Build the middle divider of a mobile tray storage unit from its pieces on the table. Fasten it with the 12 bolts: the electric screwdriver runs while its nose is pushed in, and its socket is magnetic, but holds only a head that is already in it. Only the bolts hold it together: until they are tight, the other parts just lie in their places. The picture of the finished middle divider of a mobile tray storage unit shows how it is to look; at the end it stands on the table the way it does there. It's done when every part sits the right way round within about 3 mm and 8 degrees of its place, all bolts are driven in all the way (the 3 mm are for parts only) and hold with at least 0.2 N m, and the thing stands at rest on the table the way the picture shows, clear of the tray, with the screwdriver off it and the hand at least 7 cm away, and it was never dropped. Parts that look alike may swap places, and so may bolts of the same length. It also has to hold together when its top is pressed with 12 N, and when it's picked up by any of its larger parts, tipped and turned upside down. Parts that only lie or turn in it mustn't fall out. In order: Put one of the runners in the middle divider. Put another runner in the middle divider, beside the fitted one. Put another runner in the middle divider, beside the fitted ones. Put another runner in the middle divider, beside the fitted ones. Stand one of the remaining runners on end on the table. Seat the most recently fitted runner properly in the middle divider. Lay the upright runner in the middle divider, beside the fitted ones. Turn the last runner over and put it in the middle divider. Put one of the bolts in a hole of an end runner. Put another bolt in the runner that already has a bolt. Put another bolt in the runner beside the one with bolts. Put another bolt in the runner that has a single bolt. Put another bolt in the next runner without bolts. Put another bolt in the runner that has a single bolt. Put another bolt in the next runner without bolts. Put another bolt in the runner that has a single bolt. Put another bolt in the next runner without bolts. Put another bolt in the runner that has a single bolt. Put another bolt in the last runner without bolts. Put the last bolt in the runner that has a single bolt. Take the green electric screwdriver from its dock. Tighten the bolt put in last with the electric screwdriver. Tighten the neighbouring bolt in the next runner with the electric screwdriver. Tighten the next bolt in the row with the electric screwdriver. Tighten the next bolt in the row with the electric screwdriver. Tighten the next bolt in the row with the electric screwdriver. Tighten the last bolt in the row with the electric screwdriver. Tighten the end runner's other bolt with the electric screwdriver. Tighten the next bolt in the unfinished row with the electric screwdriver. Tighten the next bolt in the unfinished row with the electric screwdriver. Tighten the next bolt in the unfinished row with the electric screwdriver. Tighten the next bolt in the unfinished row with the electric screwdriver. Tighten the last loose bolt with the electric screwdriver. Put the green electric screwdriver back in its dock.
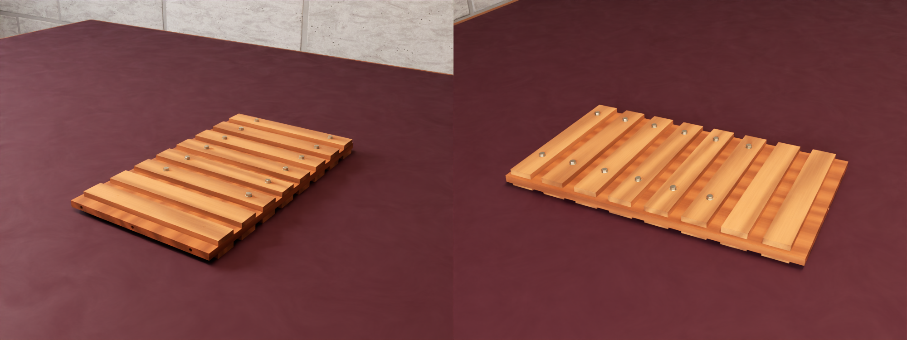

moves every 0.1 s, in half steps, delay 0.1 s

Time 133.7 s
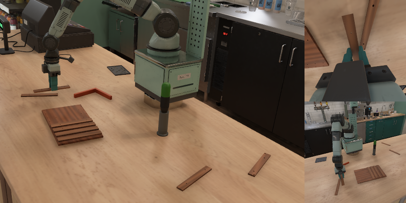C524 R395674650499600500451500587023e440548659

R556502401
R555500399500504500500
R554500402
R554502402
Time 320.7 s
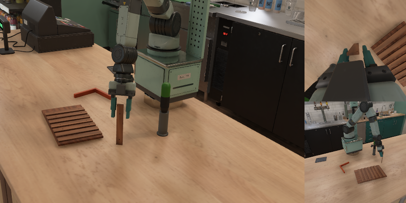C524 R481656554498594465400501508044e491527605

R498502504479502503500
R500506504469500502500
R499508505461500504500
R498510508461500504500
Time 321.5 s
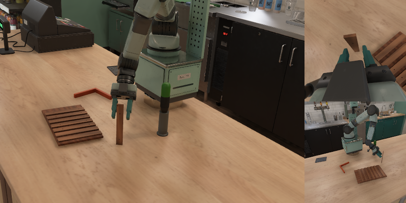C524 R481659557494569428400500508044e509540589

R503512512457500502500
R500512512459500501500
R502510511466500501500
R501508509473500502500
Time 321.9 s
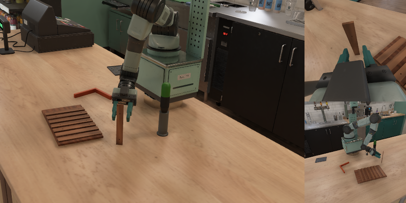C524 R480661559493546412400500508044e501557582

R500504504484500500500
R500502500493500500500
hold
hold
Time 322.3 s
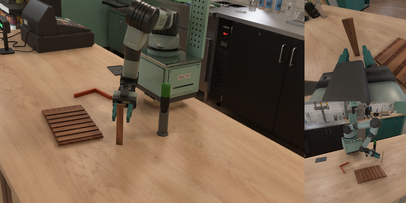C524 R481662560492537408400500508044e497567580

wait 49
R501500497
R501500495
R501500490e510500497
R501502486
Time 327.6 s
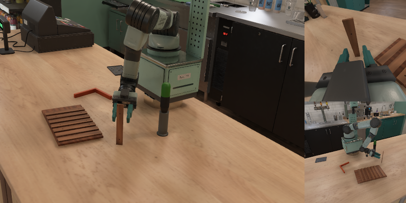C524 R481662559492537408400500508044e497567580

R499502482
R500502479
R498502480
R499504482
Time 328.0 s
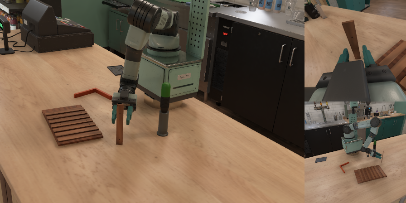C524 R481663555492537407400500508044e499566579

R500504488
R500504493
R501502497
hold
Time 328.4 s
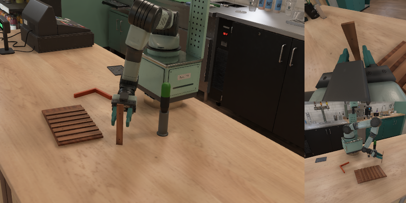C524 R481663553492537408400500508044e499566579

R500500500500500500466
hold
hold
hold
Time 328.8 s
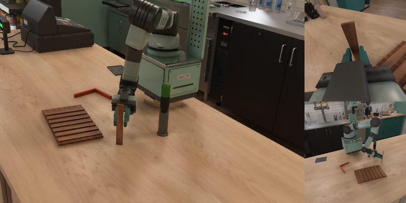C524 R481663553492537407400500508024e499566579

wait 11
R500498500
R500492500
R500486500
R495476499500504500500
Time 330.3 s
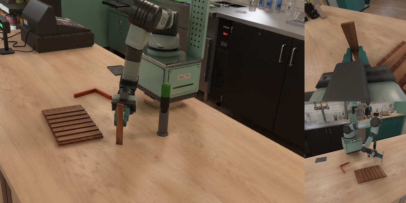C524 R481663553492537408400500508023e499565580

R483466498500508500500
R468460498502516499500
R455456498504524500500
R440454496504530500500e510436524
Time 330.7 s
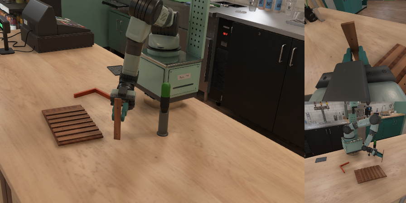C524 R477657553487538408401500514023e499558582

R429456497504534500500
R419456496508536498500
R414456495510534497500
R407456496512532493500
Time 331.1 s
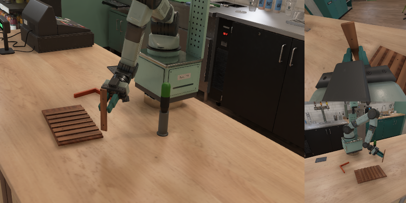C524 R464648552467541415407500536023e500545588

R406462501516530491500
R406474509521528488500
R407486515522526487500
R412496524525524483500
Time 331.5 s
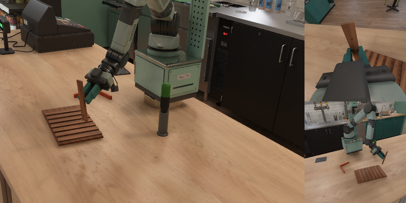C524 R444640552453552429417501555023e498532598

R417502532526522480500
R430506539525520479500
R437508546525518476500
R449508551526518473500
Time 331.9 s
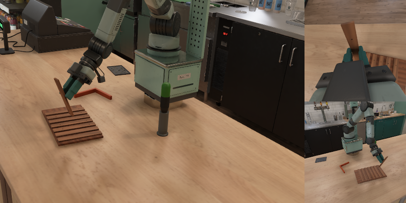C524 R427640558451569447426500568023e491527605

R456506556526516473500
R464504561526514473500
R467504563523514473500
R474506566522514471500
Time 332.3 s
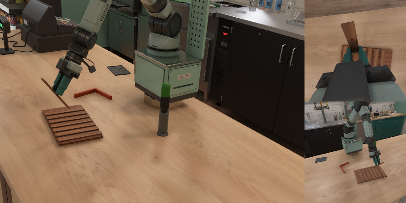C524 R418641569461585466435500576023e478524618

R480512565522512471500
R485520566523510468500
R491530568523510468500
R493540571521510469500e441542537
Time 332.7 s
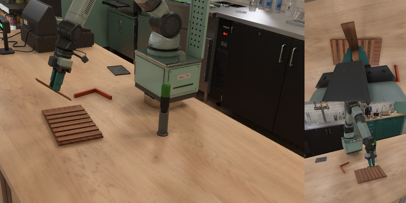C524 R413643583477596484442500581023e463527633

R495548568521510469500
R495554570520510467500
R498556568520508467500
R497560571519508468500
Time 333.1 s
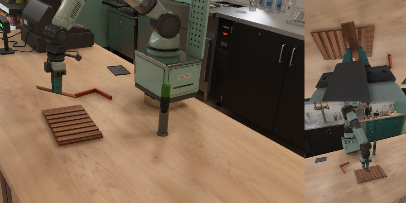C524 R412653597500600500448500585023e451536639

R499564570519508468500
R500566567517508469500
R502564555514508473500
R500556539511506480500
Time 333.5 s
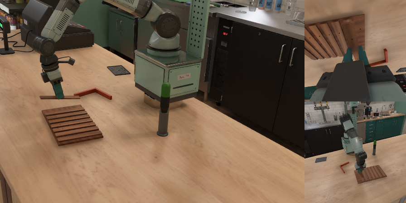C524 R412666611523597512453500588023e441551642

R498548524508502486500
R500534512
R501520502502500499500
hold
